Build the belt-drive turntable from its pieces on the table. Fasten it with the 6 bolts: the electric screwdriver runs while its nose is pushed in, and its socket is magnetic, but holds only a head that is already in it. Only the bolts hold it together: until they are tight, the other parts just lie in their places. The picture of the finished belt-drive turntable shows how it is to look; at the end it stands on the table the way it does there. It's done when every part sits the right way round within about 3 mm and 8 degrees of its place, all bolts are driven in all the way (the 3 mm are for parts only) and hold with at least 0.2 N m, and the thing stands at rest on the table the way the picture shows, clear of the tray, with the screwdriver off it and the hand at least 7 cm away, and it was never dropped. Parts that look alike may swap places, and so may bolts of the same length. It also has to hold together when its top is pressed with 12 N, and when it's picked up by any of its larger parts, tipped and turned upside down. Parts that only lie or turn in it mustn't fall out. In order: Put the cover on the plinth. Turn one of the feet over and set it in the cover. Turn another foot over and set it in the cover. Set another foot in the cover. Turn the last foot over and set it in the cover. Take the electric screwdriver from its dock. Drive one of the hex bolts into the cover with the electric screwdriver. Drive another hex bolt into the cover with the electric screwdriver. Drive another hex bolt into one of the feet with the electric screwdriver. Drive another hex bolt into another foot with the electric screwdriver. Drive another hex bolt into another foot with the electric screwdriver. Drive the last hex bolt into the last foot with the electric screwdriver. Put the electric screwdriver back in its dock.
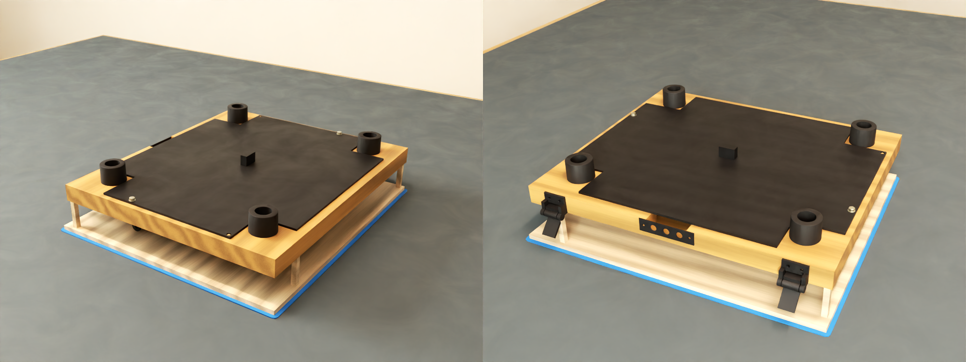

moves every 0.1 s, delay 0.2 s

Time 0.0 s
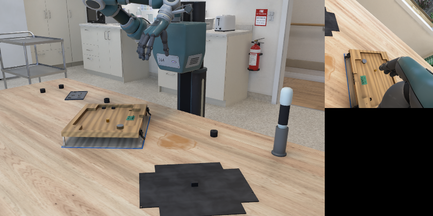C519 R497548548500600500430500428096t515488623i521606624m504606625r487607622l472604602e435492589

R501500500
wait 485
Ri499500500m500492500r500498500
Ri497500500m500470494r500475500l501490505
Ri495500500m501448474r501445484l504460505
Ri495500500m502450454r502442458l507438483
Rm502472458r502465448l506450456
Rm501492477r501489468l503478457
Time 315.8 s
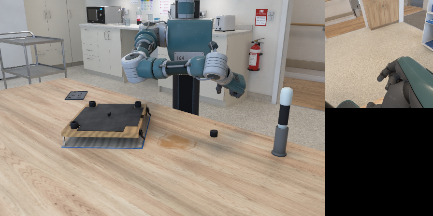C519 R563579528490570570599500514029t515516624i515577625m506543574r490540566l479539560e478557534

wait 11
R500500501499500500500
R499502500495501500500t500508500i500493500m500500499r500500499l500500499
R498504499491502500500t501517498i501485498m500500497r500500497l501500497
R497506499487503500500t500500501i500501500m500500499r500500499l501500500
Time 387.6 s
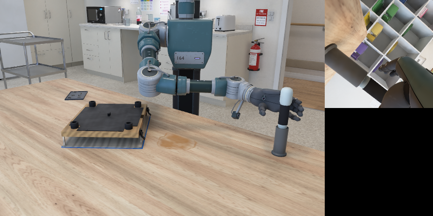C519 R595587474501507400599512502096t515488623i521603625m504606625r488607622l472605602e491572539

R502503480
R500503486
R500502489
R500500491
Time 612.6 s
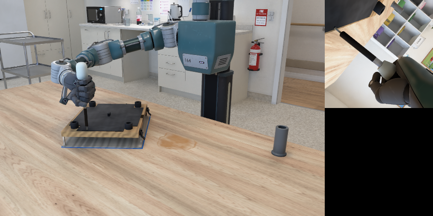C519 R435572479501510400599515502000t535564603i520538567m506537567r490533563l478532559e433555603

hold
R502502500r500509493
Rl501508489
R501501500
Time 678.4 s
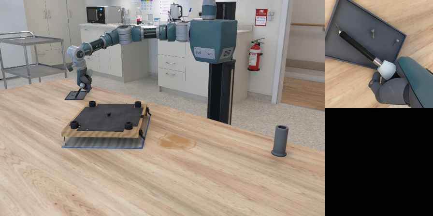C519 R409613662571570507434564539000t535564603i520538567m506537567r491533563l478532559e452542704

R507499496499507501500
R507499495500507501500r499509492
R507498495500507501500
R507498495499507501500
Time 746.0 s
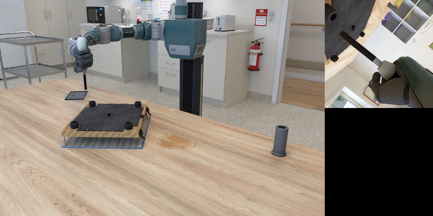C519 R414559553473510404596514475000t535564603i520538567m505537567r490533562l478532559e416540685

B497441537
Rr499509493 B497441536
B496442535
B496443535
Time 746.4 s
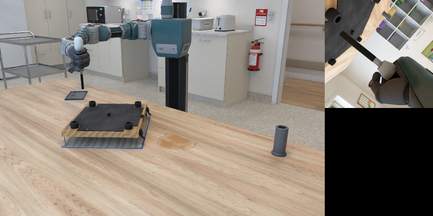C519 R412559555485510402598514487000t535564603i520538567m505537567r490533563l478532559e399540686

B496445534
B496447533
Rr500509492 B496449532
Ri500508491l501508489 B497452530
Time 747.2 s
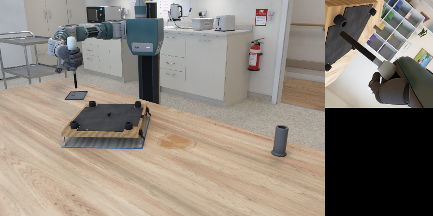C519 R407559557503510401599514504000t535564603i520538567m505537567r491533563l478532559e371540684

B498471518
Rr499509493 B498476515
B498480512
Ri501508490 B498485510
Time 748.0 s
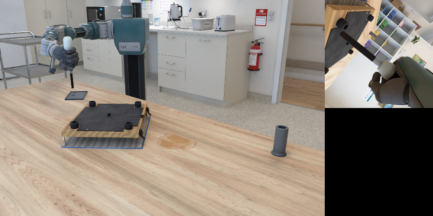C519 R405559558511510401598514513000t535564603i520538567m506537567r491533563l478532559e359540682

Rr498509492
hold
hold
hold
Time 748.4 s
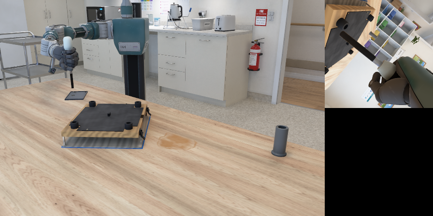C519 R405559558511510401598514513000t535564603i520538567m506537567r490533563l478532559e359540682

hold
hold
hold
Rr499509493
hold
Rm500508494
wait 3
Rr500509492
hold
R501499503500499501500
R501500506499498504500
R500502509497496508500
R499503512495494511500
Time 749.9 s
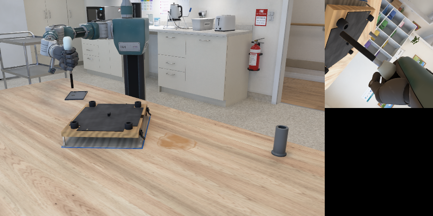C519 R405559559513509401598516514000t535564603i520538567m506537567r491533563l478532559e358540682

R497505514493493513500r499509493
R497505515493492514500
R496505516493492515500
R496505516493491515500
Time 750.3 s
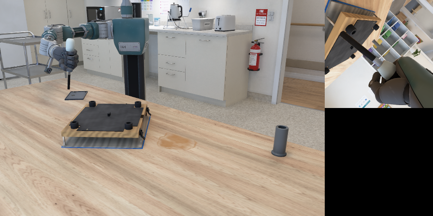C519 R405561564520503402592533520000t535564603i520538567m506537567r491533563l478532559e355540686

R495505516493490515500
R497506516493490515500r498509492
R497506516493490515500
R497507517493490515500m499508493
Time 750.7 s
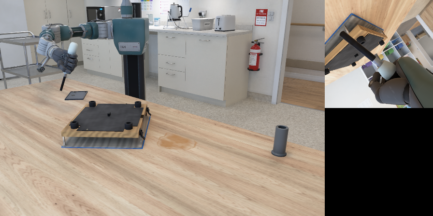C519 R403564570533498406579555526000t535564603i520538567m506537567r491533563l478532559e351539689

R495507517494490514500
R496507517494490514500
R495507517494489514500
R496507518494489514500
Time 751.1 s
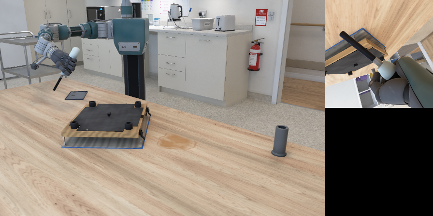C519 R402567577547497412561573530000t535564603i520538567m505537567r490533563l478532559e347538693

R495506517494489514500
R495506518494488514500m500508494r499509493
R495508518494488514500l501509490
R495509519494488513500
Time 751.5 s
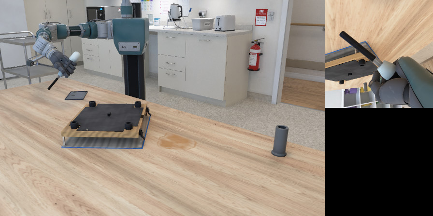C519 R400571586563501422536588530000t535564603i520538567m505537567r490533563l478532559e345537696

R494508518495487513500
R494507518495487513500r500509492l500508489
R494506518495487513500e496494506
R493508519495487513500
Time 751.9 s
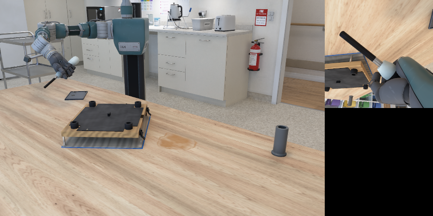C519 R397575594575507435513596526000t535564603i520538567m505537567r491533563l478532560e342536700

R493509520495486513500
R493511520496486513500r499509492
R493508520496486512500
R493507521496486512500
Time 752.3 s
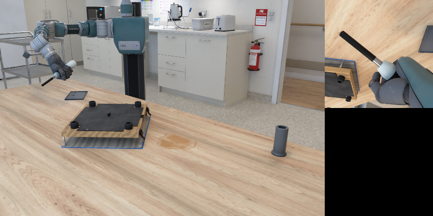C519 R394580603585518450491598519000t535564603i520538567m505537567r491533563l478532560e340534703

R493507521496485512500
R492508521497485512500
R493509521497485512500
R492508520497485512500
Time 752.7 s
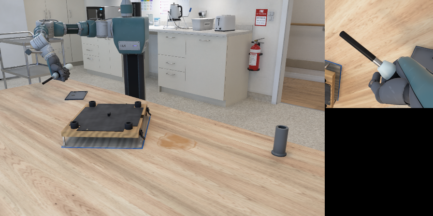C519 R391584611589528465473596510000t535564603i520538567m505537567r491533563l478532560e338534707

R491508520497484511500
R490508521498484511500l500508489
R490509522498484511500m500507493e497496507
R491509522498484511500
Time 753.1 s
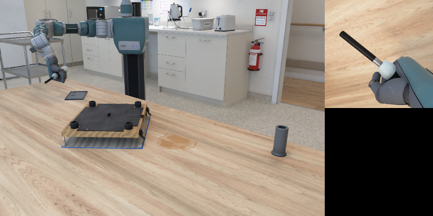C519 R387589621589543487456590496000t535564603i520538567m505537567r491533563l478532560e336533710

R492509522499484511500
R491508522499484510500
R490508521499483510500r498509492
R490507520500483510500
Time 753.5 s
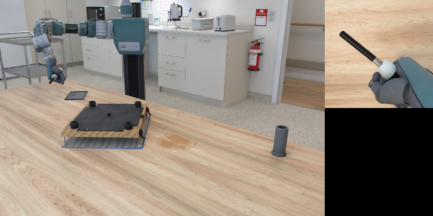C519 R383593630584555504446583484000t535564603i520538567m505537567r491533563l478532560e334532713

R491506521500483510500
R490506522500483510500r499509492
R489505522501483509500
R489505522501483509500e498496507
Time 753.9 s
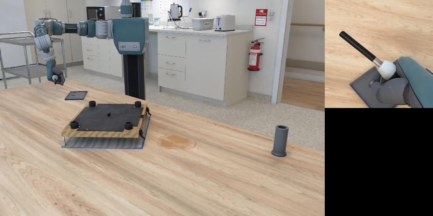C519 R378598641570567525441574467000t535564603i520538567m505537567r490533563l478532560e333532716

R488506522501483509500
R487505522502483509500
R487505521502482509500l500508488
R488505522502482509500
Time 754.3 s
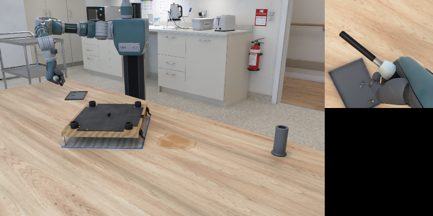C519 R372601651553573543443568454000t535564603i520538567m505537567r490533563l478532560e332531720

R488504523503483508500m500508494
R488503522503483508500
R488504521503483508500
R488505522504483508500
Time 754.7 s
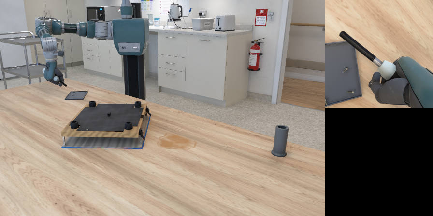C519 R366603660534576555448565444000t535564603i520538567m505537567r490533563l478532559e331532723

R487505523504482508500
R487506522504482507500r500509492e496500510
R488507521504483507500
R490508520504485507500
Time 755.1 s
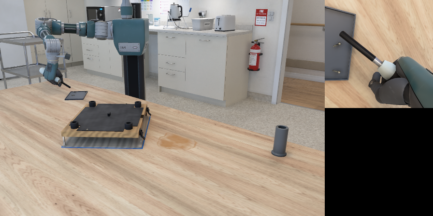C519 R360606670510575566457563435000t535564603i520538567m505537567r490533563l478532559e329532727

R492507518504487506500
R494505513503490504500r499509492
R497503508501493503500
R499500504
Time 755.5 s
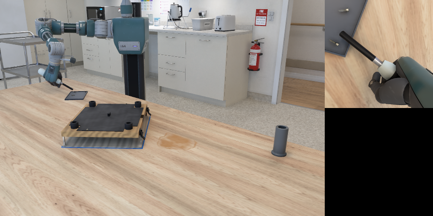C519 R354609678490570571466564431000t535564603i520538567m506537567r491533563l478532559e329533730

R501499502
hold
Rl500508489
hold
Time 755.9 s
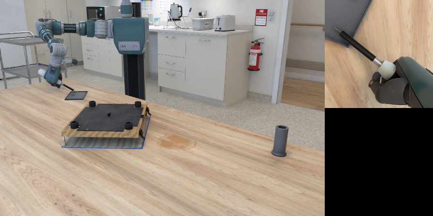C519 R354610679485569571468564430000t535564603i520538567m506537567r491533563l478532559e329533730

hold
hold
hold
hold
Rr498509492
hold
Ri501508489
hold
hold
hold
Rr499509493l501508489
hold
hold
hold
hold
Rm500508493
Ri501508490
Rr500509492
Rl500508489
hold
Ri500508490
hold
hold
Rr499509493
hold
hold
hold
hold
hold
Ri501508490r498509492
hold
hold
Rm500508494
hold
hold
hold
Rm499508494r499509493
hold
hold
hold
hold
Rr500509492
hold
Rm500508494
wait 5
Rm500508493r499509492
hold
hold
hold
hold
Rr498509493
hold
Ri500508491
hold
hold
hold
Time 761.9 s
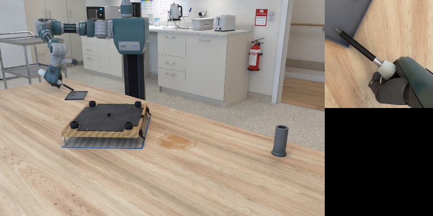C519 R354610679485569571468564430000t535564603i520538567m506537567r491533563l478532559e329533730

Rm500508494r499509492
hold
Ri501508490
hold
hold
Rr500509492
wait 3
R499501500
R498503500499499500500
R497504500
R498503499498499500500
R500502499r499509492
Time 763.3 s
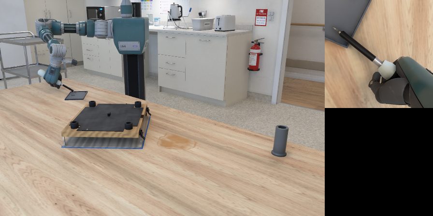C519 R352612679485569570468564430000t535564603i520538567m506537567r491533563l478532559e328534730

R503500500499499500500
R507500500
R510500500
R512499500r498509493
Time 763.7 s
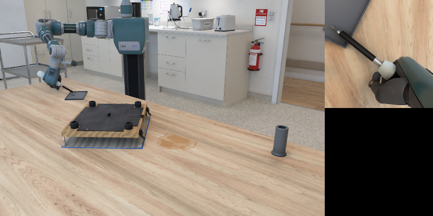C519 R352613679484570569469563429000t535564603i520538567m506537567r491533563l478532559e329534730

R512498499
R512498499
R512498499
R512499499r499509492e504496491
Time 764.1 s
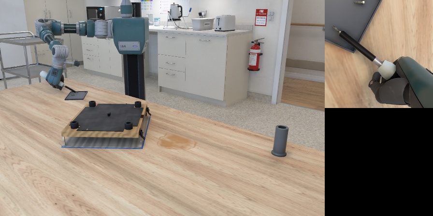C519 R358613678484570569469563429000t535564603i520538567m506537567r490533563l478532559e329534727

R513499498m500508493
R513498498
R513499499
R512499499
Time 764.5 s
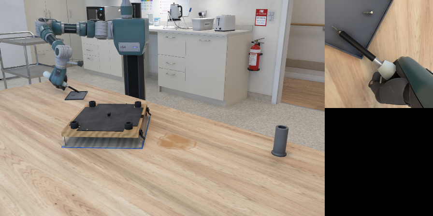C519 R363613677484570569470563429000t535564603i520538567m506537567r490533563l478532559e331532723

R511498499
R508499499
hold
hold
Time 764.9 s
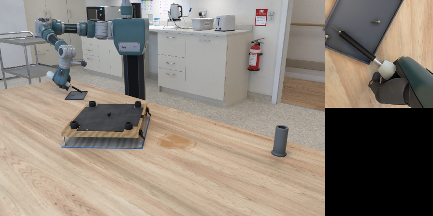C519 R366613676484570569469563429000t535564603i520538567m506537567r490533563l478532559e332532720

Rr500509492
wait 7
R501498501500500501500r499509493
hold
hold
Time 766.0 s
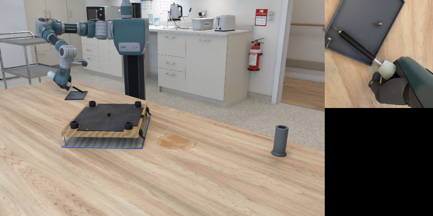C519 R367613676484570569469563429000t535564603i520538567m506537567r491533563l478532559e332532720

R501499500
Rr498509492
hold
hold
hold
hold
hold
Rm499508494r499509492
hold
hold
hold
Ri501508490
hold
Rr500509492
Rm500508493
hold
hold
hold
hold
Rm500508494r499509493
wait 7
Rl501509490
hold
Rr498509492
hold
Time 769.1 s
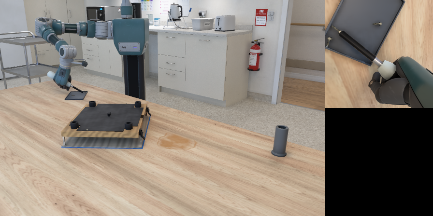C519 R367613676484570570469564429000t535564603i520538567m505537567r490533563l478532560e332532719

Rl500508489
hold
Rr499509492
hold
hold
hold
hold
Rm500507493
hold
hold
Rl500508489
Rr500509492
hold
Ri500508490
Rr499509492
hold
hold
hold
hold
Ri501508490
hold
Rm500508494l500508488
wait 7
R502499501499501501500
R504499502499502500500r498509492
R506500505500505500500
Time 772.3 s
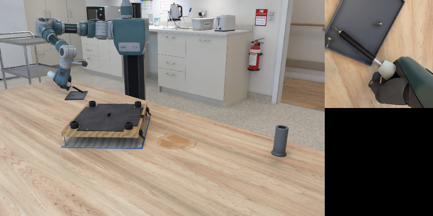C519 R367613676484570570469563429000t535564603i520538567m506537567r491533563l478532559e332532719

R506500509500507501500
R507499510499508501500r499509492
R508499510500509501500
R508499510500509500500
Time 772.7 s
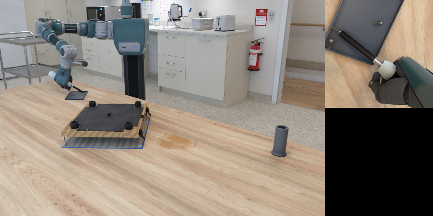C519 R369613679491571570462563432000t535564603i520538567m506537567r490533563l478532559e331533721

R507499509500509500500
R507499509500509501500l500508489
R507498509500508501500
R507499509500508501500
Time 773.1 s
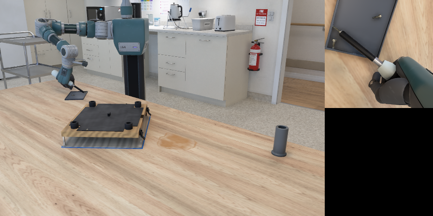C519 R372613683501570571454563438000t535564603i520538567m506537567r490533563l478532559e331533722

R507499509500509500500
R507499508500510500500
R508499508500509501500
R509499508500509501500r500509492
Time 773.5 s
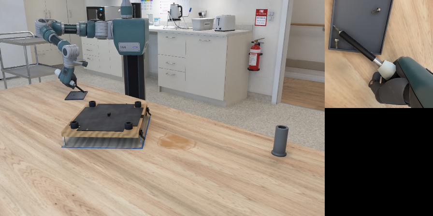C519 R375613686511570570445563445000t535564603i520538567m506537567r490533563l478532559e330534724

R509500507500510500500
R509500506500510500500m500508493
R509500506500510500500
R510499506500510501500e500498500
